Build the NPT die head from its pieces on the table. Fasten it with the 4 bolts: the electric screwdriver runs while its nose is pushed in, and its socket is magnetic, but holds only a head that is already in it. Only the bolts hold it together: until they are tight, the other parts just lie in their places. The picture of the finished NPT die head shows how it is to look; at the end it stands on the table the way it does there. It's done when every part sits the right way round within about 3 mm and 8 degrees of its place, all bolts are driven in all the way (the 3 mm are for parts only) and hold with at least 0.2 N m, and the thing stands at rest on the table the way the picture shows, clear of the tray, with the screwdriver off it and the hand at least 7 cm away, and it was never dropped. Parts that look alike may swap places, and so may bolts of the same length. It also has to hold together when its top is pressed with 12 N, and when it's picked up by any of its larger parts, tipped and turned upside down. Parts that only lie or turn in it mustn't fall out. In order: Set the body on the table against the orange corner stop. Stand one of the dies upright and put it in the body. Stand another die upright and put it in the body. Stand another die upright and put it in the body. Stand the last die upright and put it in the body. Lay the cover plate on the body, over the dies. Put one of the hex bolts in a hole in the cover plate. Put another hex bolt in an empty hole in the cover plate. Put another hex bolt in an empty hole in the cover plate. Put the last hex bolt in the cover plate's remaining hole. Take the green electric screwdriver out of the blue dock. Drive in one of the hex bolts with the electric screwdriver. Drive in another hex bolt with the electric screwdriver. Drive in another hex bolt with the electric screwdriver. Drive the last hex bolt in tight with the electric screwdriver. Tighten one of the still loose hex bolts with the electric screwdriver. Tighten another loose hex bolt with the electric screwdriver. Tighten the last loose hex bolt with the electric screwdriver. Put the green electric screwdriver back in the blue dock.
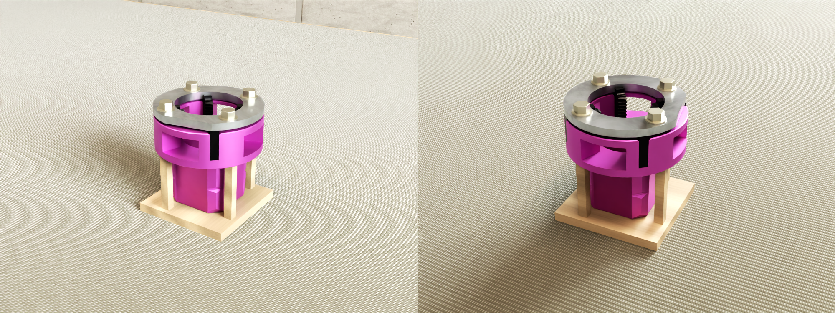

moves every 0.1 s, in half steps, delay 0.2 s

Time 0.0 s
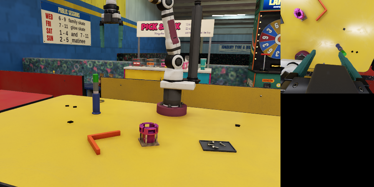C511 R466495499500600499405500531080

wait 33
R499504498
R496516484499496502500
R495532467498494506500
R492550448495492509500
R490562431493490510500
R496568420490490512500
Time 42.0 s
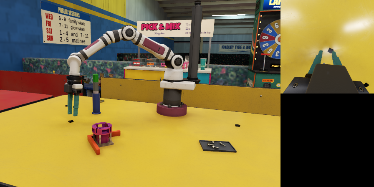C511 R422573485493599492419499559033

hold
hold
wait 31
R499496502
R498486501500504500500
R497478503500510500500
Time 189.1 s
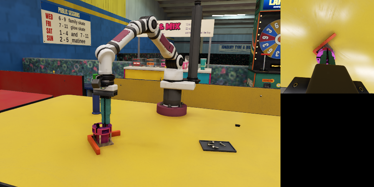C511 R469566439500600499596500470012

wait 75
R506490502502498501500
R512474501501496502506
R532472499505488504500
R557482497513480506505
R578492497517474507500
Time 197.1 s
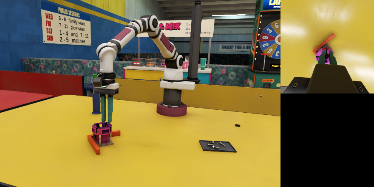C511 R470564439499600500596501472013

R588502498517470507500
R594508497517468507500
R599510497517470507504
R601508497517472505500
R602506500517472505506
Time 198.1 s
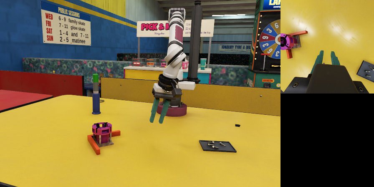C511 R519564438479595522596515525025

R602506514513478504500
R603506519513478504500
R600506522512480503504
R598506528512480503500
R597506532512480503500
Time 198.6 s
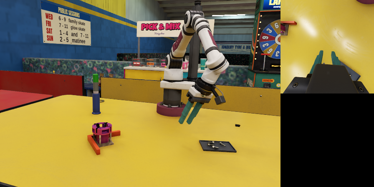C511 R547565442468590528587516547028

R598506536512480503500
R597504540513480504500
R593504545513480504500
R592506549512480501500
R591506555513480504500
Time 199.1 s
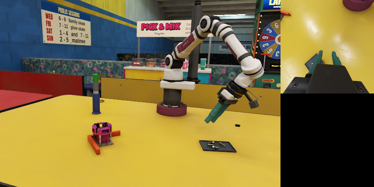C511 R573566451457585530574515565032

R588504558513480504500
R582504563513478504500
R579506566515476504500
R575508567515476504500
R568510567515476504500
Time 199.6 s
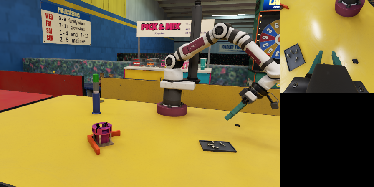C511 R597567466446579529558510581032

R559516564515478504500
R548522557513480504500
R534528541510486503500
R517532521506492502500
R506526508
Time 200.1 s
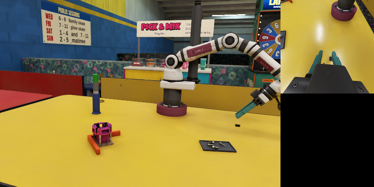C511 R614570483436572525538502592032

hold
hold
hold
hold
hold
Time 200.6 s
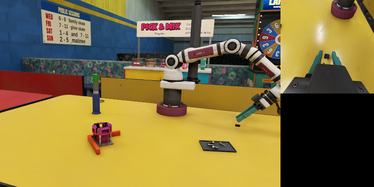C511 R616575486434571525535500594032

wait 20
R500508500
R500518500500502500500
R500524500500504500500
R499528502500506500500
R500524500
R500514500
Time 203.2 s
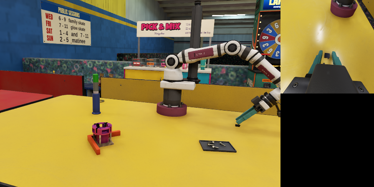C511 R616579486434571526536500593032

R500506500
hold
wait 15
R502504499
hold
hold
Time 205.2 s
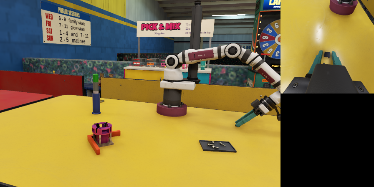C511 R616582486435571527538499592032

R502506499501500498496
hold
hold
R504506501499500498496
hold
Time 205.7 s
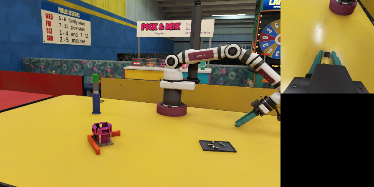C511 R616582486434570528538499592030

R502506499499500498496
hold
R501506498499500498496
hold
R501504498501498498496
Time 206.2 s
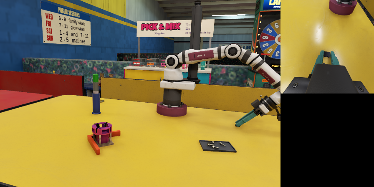C511 R617582486435570528539499592023

hold
hold
R501506498498500499500
hold
hold
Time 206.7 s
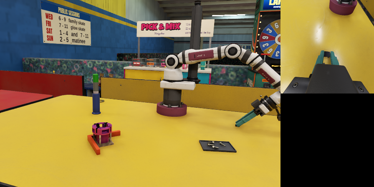C511 R617582486435571528538499592021

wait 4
R499500498
R498482493501498496500
R492466485507496496500
R478468469517492492500
R467476455524488488500
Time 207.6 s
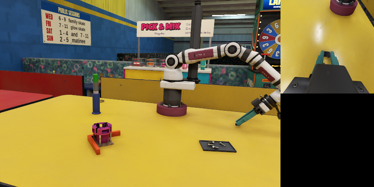C511 R616579485436571528537498593021

R460486449529486487500
R454494448529484485500
R450498449528484483500
R448500450528484483500
R447500454526484480500
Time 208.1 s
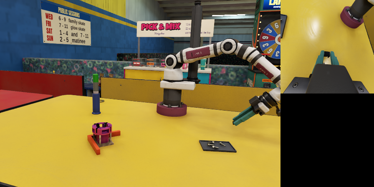C511 R606575472441571538524471593021

R445500458524484480500
R443500459524484480500
R441500460525484478500
R440500462523482477500
R437498466523482477500
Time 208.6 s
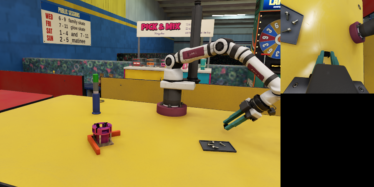C511 R591575460449571548503446584021

R434498469521484477500
R433498471522484475500
R434498475520484474500
R432500477518484474500
R431500479518484472500
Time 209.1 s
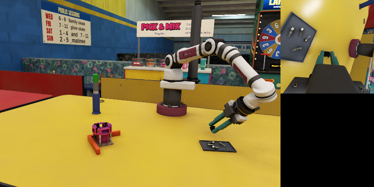C511 R573575451458571556476432569021

R430498482518484472500
R431498487516484473500
R430500491514484473500
R429500493514484471500
R426498496513484470500
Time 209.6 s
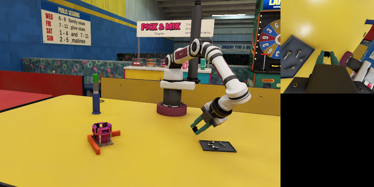C511 R554575446469572562448432552021

R425498500513484470500
R427500502511484470500
R426498506509484469500
R426496510509484467500
R428498511509484467500
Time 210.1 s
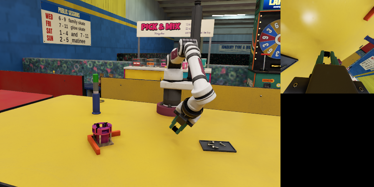C511 R534574445481572567423447535021

R428500513507484469500
R428500519505482468500
R429498522503484468500
R431498524503484468500
R432502527502484469500
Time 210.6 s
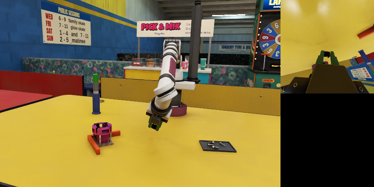C511 R512574450495572570405476518021

R436508530500484471500
R447518527499486475500
R468532516500492484500
R488538507
R498526501500498500500
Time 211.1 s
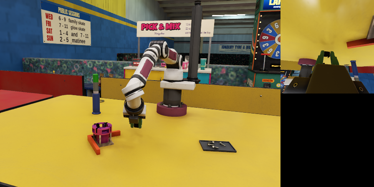C511 R497577457505571570400500507021

R498514499
hold
R500500500500500500514
R500500500500500500510
hold
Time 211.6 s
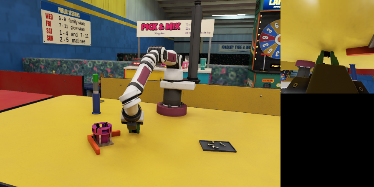C511 R496582457505571570400501506021

hold
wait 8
R501494496
R499480489499498498500
R496468484496492493503
R491466487494484486500
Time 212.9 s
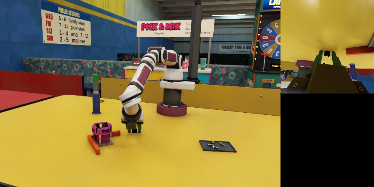C511 R496580456505571570400502505031

R487470494491476481495
R488476499489474478500
R490480499489474478490
R489484501488472478500
R491486504488470478500
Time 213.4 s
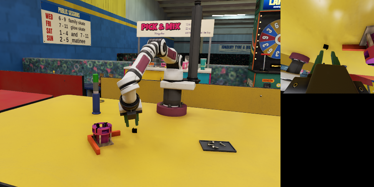C511 R493572454503576564403519483024

R493486504487472480500
R495488503487472480496
R497490503486472482500
R499492504485470481500
R499494504485470481500
